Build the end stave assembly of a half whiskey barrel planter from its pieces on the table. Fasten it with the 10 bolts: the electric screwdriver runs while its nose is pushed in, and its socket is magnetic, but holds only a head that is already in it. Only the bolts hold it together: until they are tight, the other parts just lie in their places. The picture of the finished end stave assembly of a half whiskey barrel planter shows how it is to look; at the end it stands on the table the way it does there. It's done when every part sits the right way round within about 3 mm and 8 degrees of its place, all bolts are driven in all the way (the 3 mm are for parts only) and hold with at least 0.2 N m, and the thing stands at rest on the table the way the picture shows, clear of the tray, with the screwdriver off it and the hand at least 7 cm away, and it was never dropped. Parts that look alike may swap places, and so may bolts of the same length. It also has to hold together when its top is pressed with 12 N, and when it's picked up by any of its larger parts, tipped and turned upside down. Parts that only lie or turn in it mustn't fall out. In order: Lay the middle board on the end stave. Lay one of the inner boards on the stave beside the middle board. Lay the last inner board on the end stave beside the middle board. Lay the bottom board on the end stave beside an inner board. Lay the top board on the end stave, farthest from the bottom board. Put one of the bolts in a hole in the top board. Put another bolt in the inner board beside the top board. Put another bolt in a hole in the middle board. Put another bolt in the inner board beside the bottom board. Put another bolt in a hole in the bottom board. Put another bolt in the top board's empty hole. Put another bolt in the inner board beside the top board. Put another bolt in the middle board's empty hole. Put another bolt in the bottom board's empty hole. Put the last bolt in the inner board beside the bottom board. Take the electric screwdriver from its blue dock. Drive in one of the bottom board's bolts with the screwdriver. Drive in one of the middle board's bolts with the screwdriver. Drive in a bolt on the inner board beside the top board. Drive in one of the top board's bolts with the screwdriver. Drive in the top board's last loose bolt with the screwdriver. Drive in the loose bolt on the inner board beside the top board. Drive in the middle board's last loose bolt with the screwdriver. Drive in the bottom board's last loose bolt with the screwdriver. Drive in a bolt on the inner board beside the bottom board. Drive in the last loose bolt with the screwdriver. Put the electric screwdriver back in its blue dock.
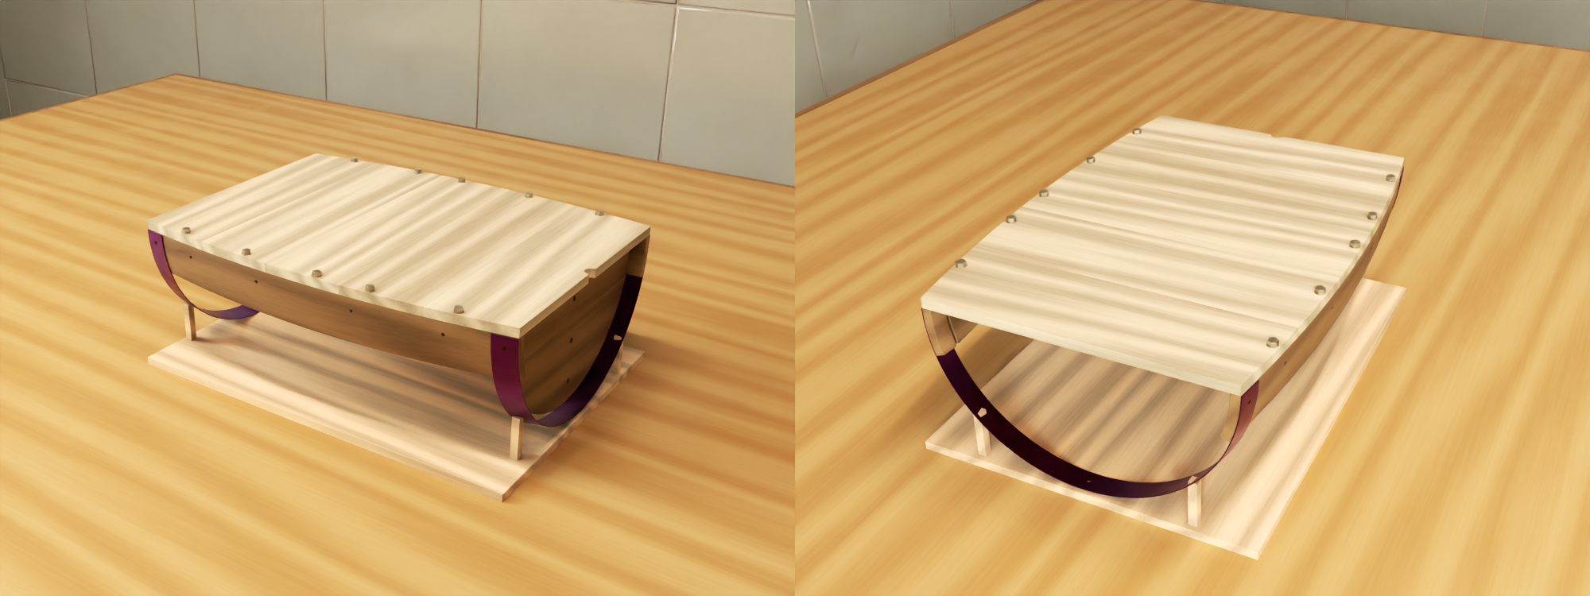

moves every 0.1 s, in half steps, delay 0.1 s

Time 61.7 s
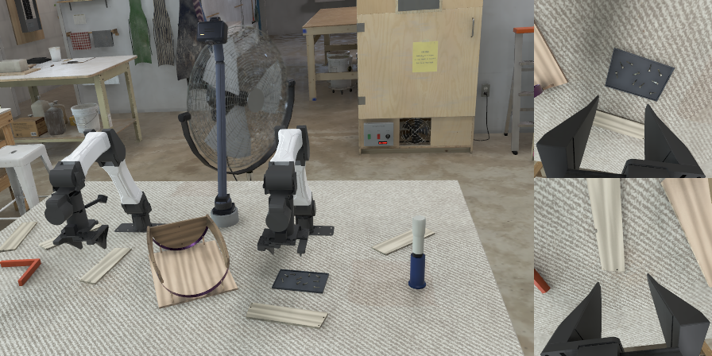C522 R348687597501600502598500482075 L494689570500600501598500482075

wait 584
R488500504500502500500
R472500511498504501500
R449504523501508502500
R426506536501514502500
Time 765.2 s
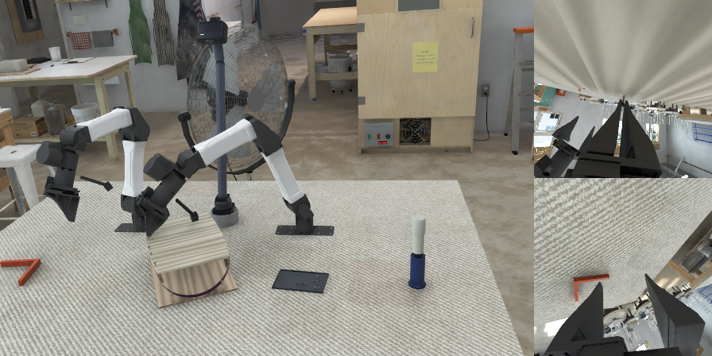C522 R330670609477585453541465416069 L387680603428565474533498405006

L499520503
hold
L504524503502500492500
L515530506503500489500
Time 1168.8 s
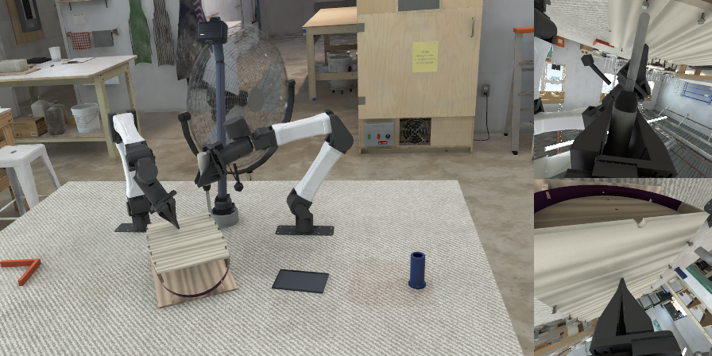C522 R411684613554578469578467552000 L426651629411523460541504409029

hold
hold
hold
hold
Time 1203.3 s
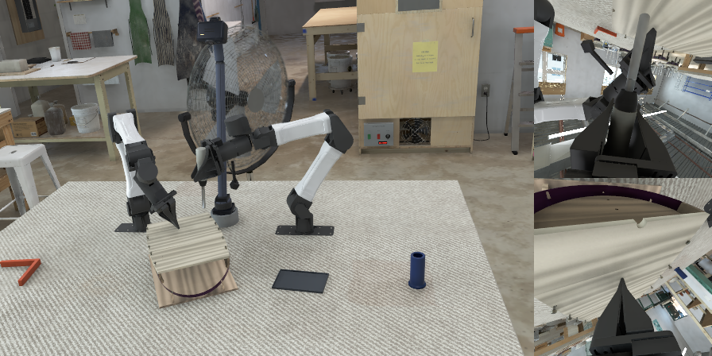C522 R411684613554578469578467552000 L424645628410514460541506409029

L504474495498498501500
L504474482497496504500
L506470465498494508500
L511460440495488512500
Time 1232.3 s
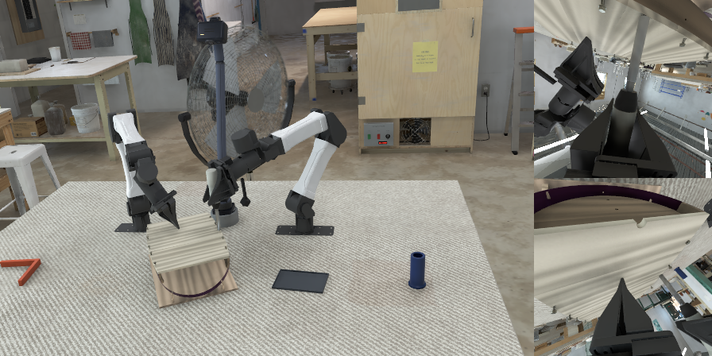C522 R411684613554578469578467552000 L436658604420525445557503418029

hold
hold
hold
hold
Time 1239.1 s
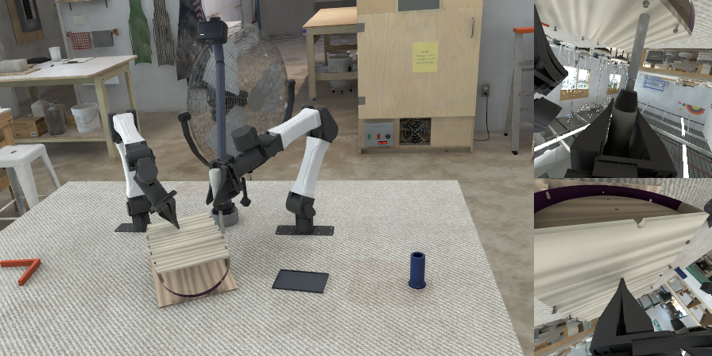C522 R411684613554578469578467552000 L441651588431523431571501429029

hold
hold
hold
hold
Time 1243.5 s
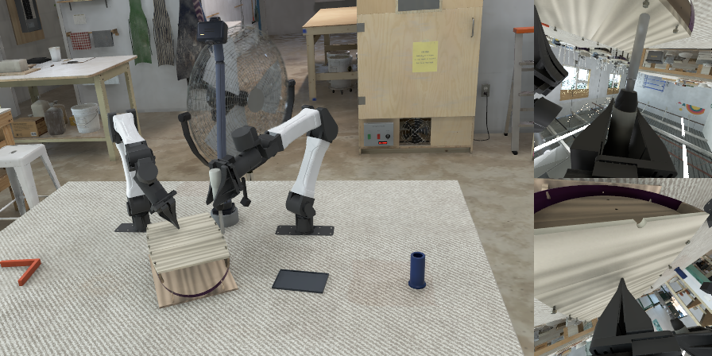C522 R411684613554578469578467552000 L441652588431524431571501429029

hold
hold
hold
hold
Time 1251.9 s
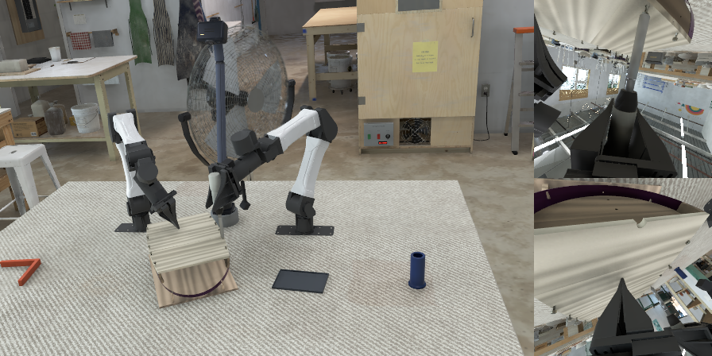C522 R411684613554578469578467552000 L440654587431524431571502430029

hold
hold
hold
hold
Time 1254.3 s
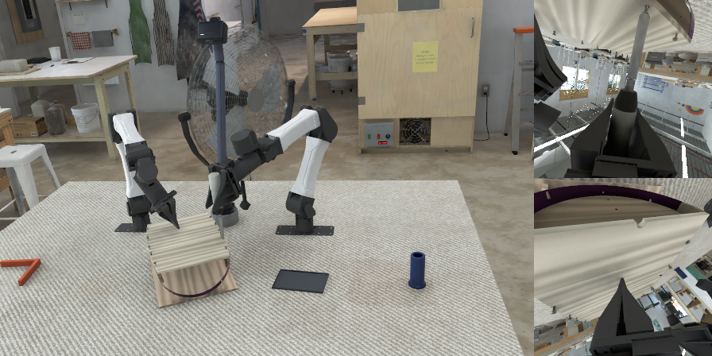C522 R411684613554578469578467552000 L440654587431524432571502429029

hold
hold
hold
hold
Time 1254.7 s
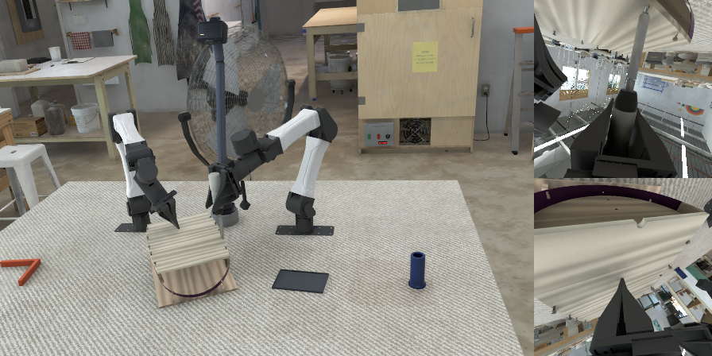C522 R411684613554578469578467552000 L440654587431524432571502429029

hold
hold
hold
hold
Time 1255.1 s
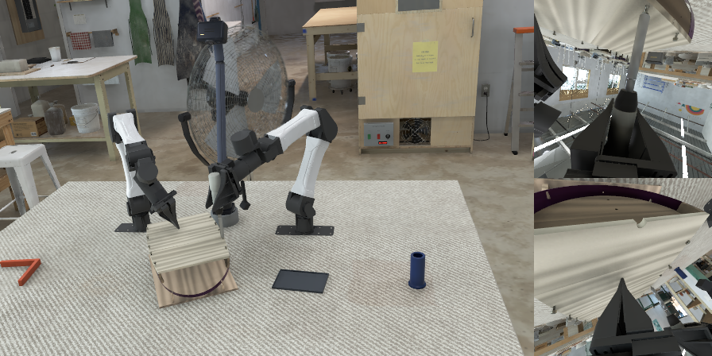C522 R411684613554578469578467552000 L440654587431524432571502429029

hold
hold
hold
hold
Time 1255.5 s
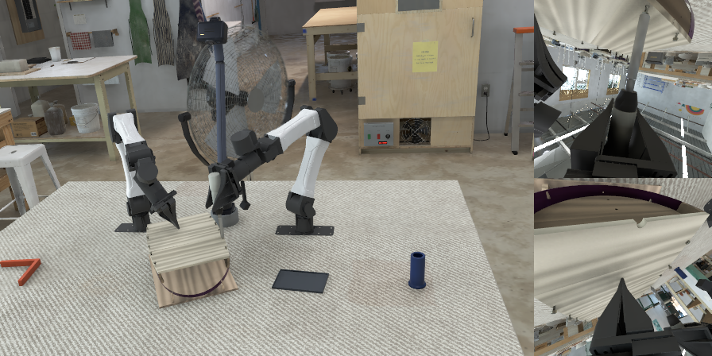C522 R411684613554578469578467552000 L440654587431524432571502429029

hold
L493476492
hold
hold
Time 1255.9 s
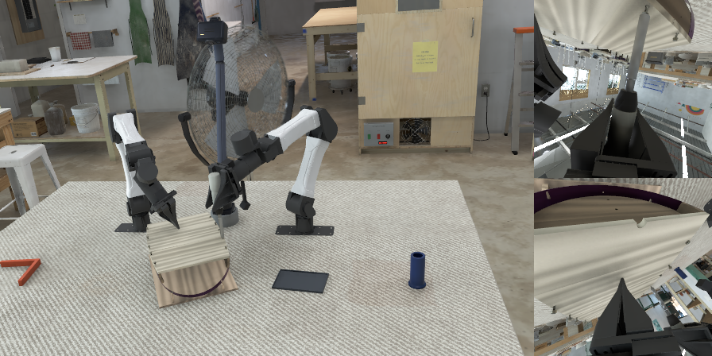C522 R411684613554578469578467552000 L440654587431524432571502429029

hold
hold
hold
hold
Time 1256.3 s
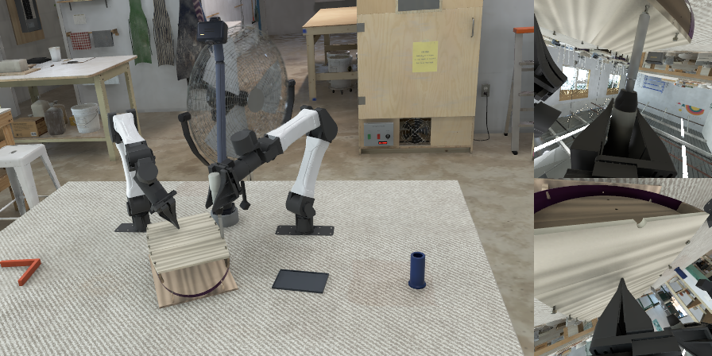C522 R411684613554578469578467552000 L440654587431524432571502429029

hold
hold
hold
hold
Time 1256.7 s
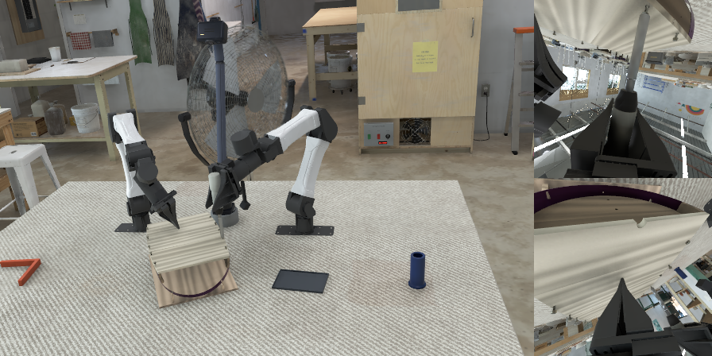C522 R411684613554578469578467552000 L440654587431524432571502429029

hold
hold
hold
hold
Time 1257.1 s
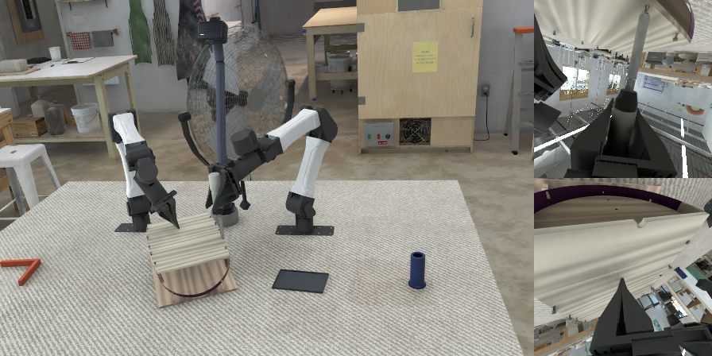C522 R411684613554578469578467552000 L440654587431524432571502429029

hold
hold
hold
hold
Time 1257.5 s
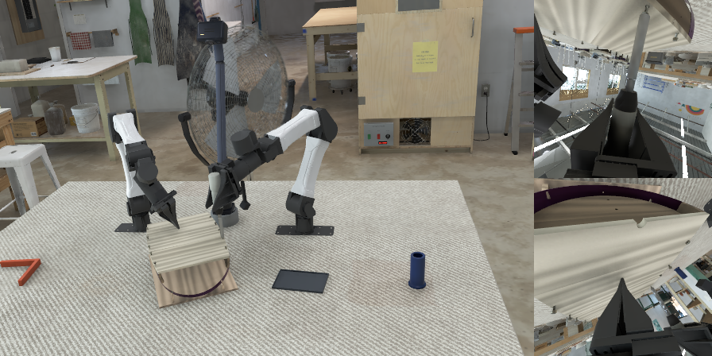C522 R411684613554578469578467552000 L440654587431524432571502429029

hold
hold
hold
hold
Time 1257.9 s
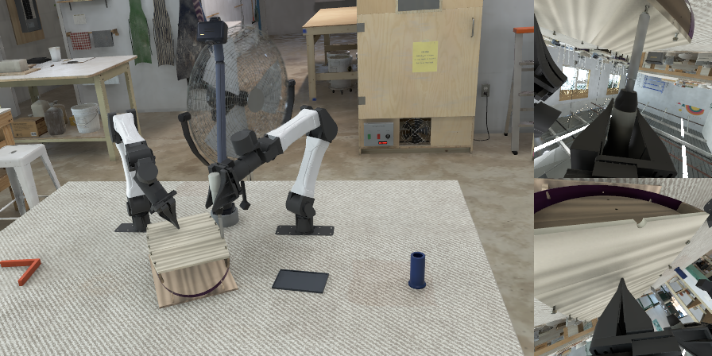C522 R411684613554578469578467552000 L440654587431524432571502429029

hold
hold
hold
hold
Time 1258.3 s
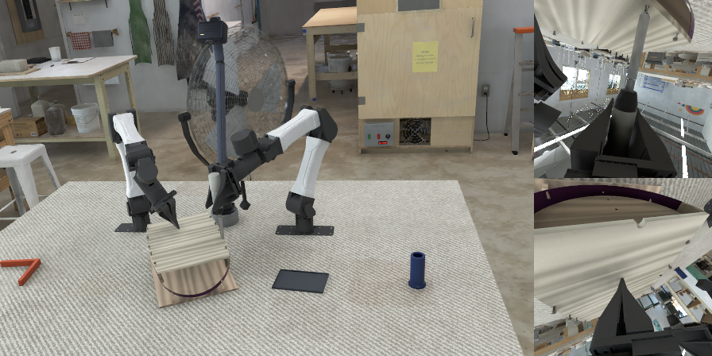C522 R411684613554578469578467552000 L440654587431524432571502429029

hold
hold
hold
hold
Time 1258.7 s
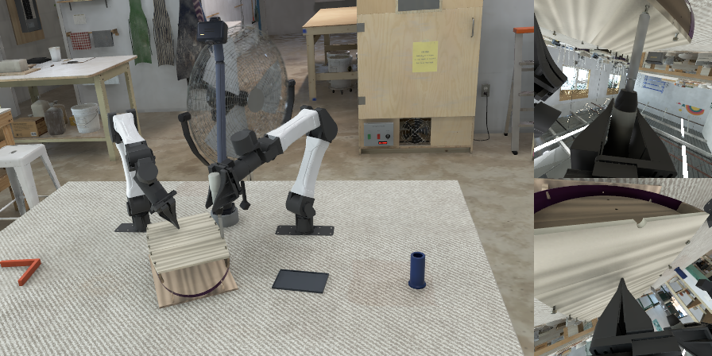C522 R411684613554578469578467552000 L440654587431524432571502429029

hold
hold
hold
hold
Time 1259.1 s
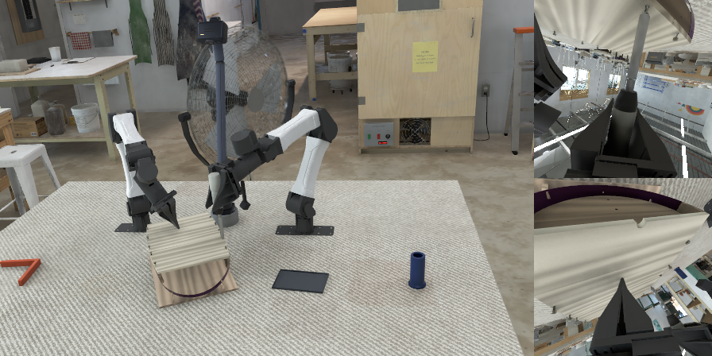C522 R411684613554578469578467552000 L440654587431524432571502429029

hold
hold
hold
hold
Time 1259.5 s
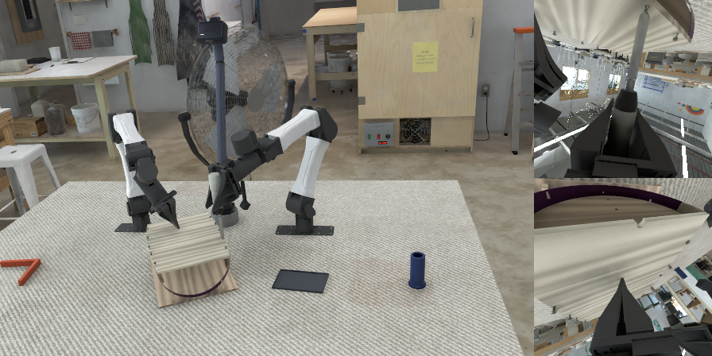C522 R411684613554578469578467552000 L440654587431524432571502429029

hold
hold
hold
hold
hold
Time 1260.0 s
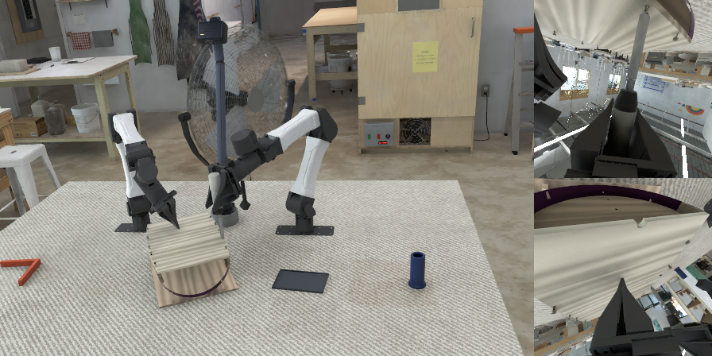C522 R411684613554578469578467552000 L440654587431524432571502429029

hold
hold
hold
hold
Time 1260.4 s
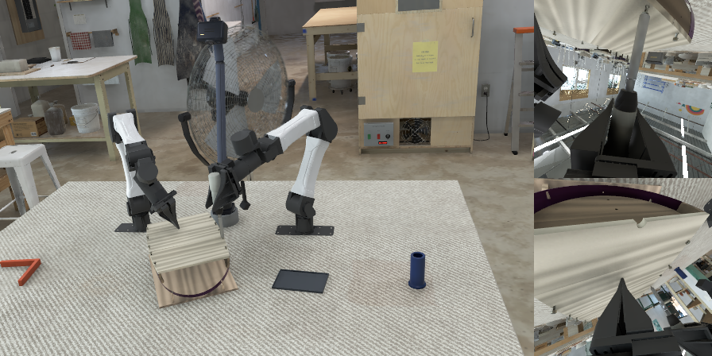C522 R411684613554578469578467552000 L440654587431524432571502429029

hold
hold
hold
hold
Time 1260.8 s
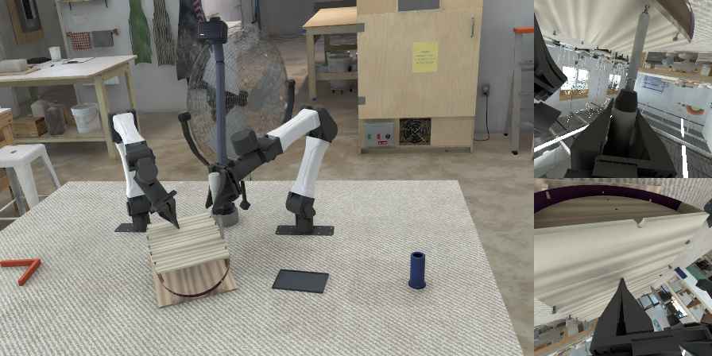C522 R411684613554578469578467552000 L440654587431524432571502429029

hold
hold
hold
hold
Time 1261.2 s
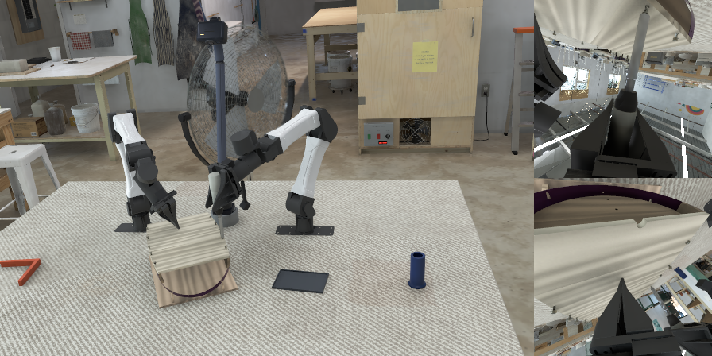C522 R411684613554578469578467552000 L440654587431524432571502429029

hold
hold
hold
hold
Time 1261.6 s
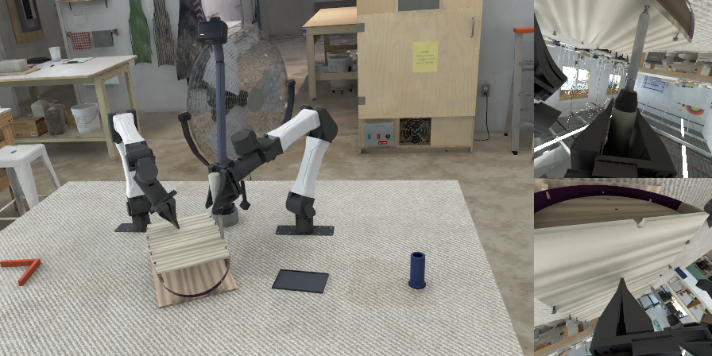C522 R411684613554578469578467552000 L440654587431524432571502429029

hold
hold
L497484495496500505500
L505498497499498503500
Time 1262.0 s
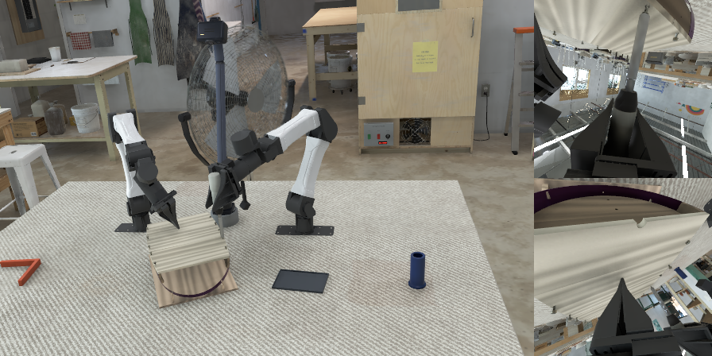C522 R411684613554578469578467552000 L440654587431524432571502429029

L511522503503498496500
L516552509509498488500
L521580514518500479500
L530610518525498471500
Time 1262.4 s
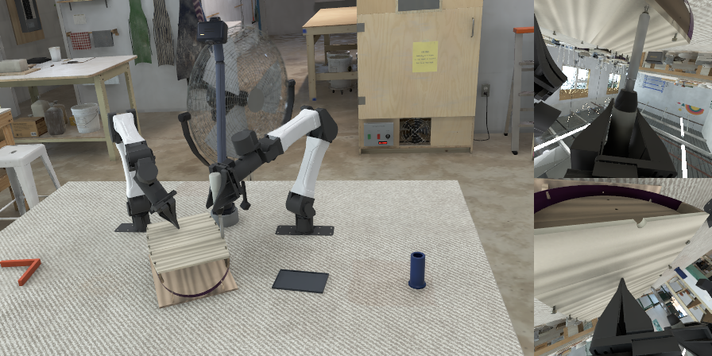C522 R411684613554578469578467552000 L441655588431524432571502430029

L535632527531498465500
L542648532536498458500
L546656534538498457500
L546656534
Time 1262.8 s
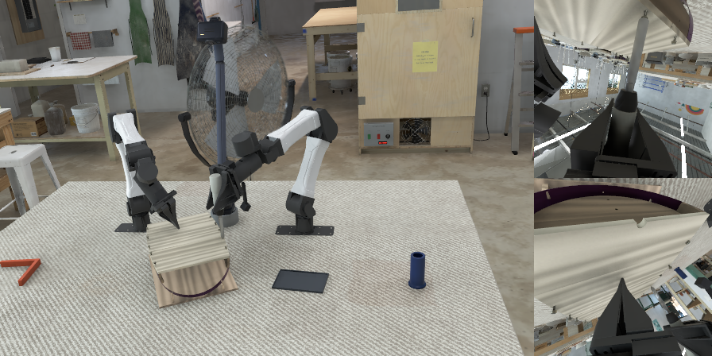C522 R411684613554578469578467552000 L441656588431524432571503429029

L545654533
L545654533539498454500
hold
hold
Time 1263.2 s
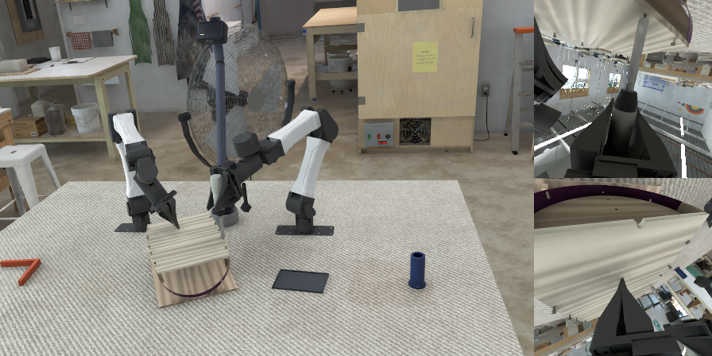C522 R411684613554578469578467552000 L441657588431524432571503429029

hold
hold
hold
hold
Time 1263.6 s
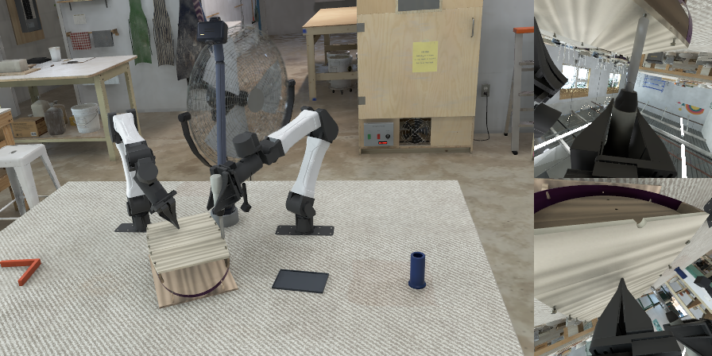C522 R411684613554578469578467552000 L441657588431524432571503429029

hold
hold
hold
hold
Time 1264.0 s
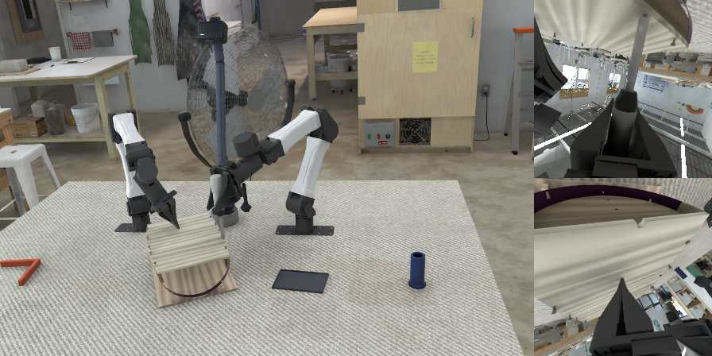C522 R411684613554578469578467552000 L441657588431524432571503429029

hold
hold
hold
hold
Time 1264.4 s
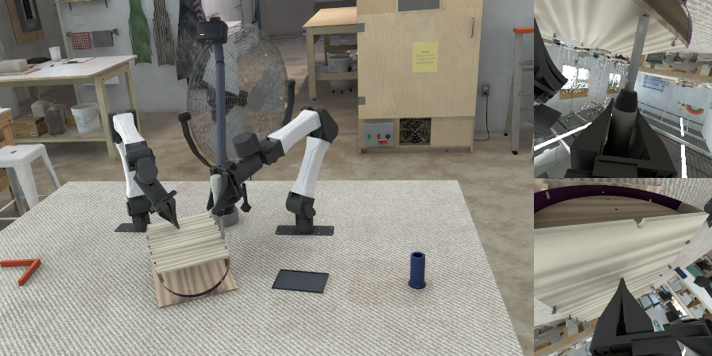C522 R411684613554578469578467552000 L441657588431524432571503429029

hold
hold
hold
hold
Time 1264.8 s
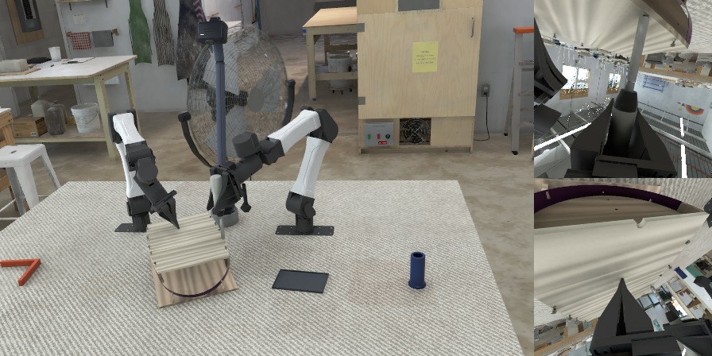C522 R411684613554578469578467552000 L441657588431524432571503429029

L545650533
hold
hold
hold
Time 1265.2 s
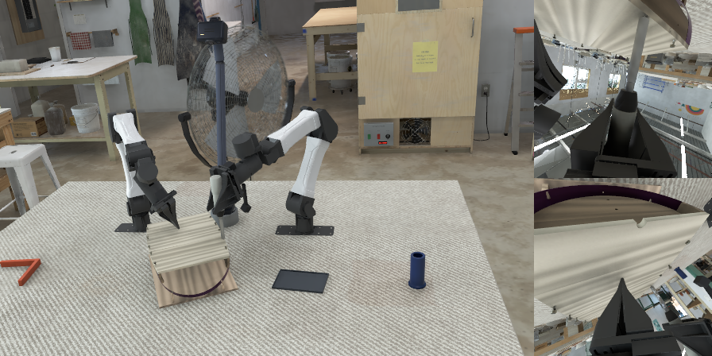C522 R411684613554578469578467552000 L441657588431525432571503429029

hold
hold
hold
hold
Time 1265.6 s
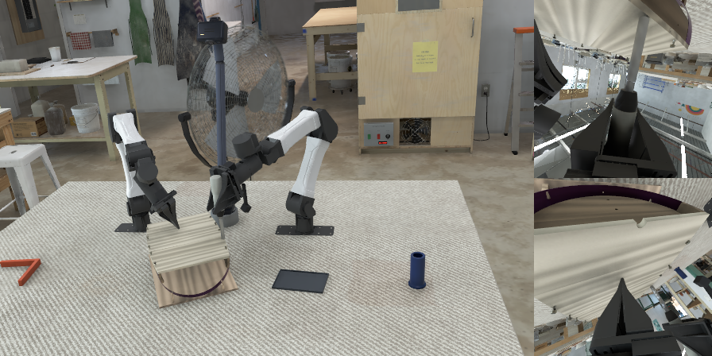C522 R411684613554578469578467552000 L441657588431525432571503429029

hold
hold
hold
hold
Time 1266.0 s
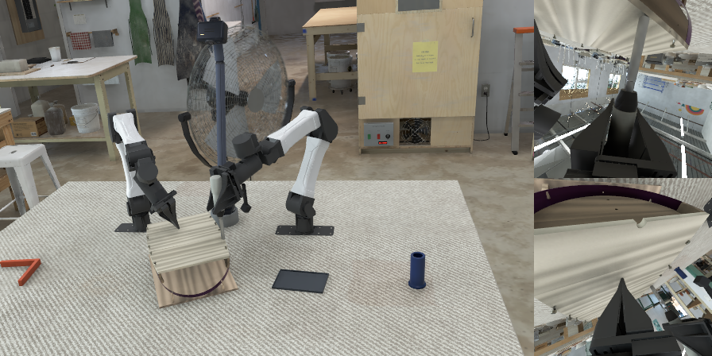C522 R411684613554578469578467552000 L441658588431525432571503429029

hold
hold
hold
hold
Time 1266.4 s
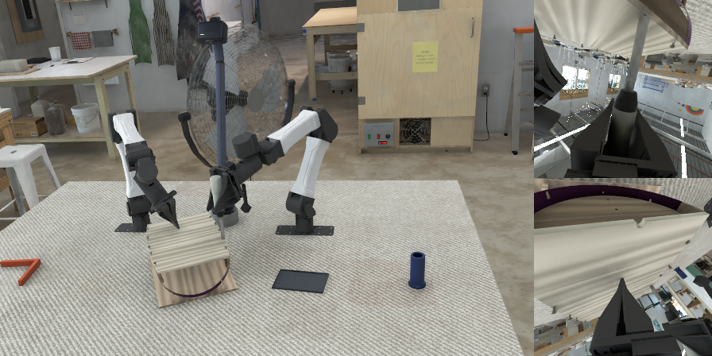C522 R411684613554578469578467552000 L441658588431525432571503429029

hold
hold
hold
hold
